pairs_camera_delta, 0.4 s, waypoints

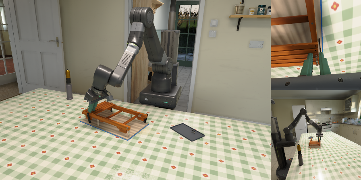R -230 101 1018, -36 78 51, -56 26 -79, 13. Base. Camera 504, 3 -95 -31

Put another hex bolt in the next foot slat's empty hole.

position x=+29 y=-25 z=-19 rotation rx=+2.7 ry=-5.1 rz=-3.7 | base forward=+0 left=+0 turn_left=+0.0
